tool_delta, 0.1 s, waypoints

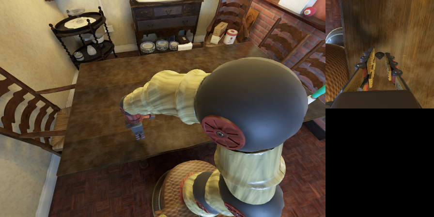R -127 688 305, -1 100 0, -30 0 95, 23. Base. Camera 1518, 0 82 58, 100 0 0

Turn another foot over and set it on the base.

R478538478500499533494 B500501500
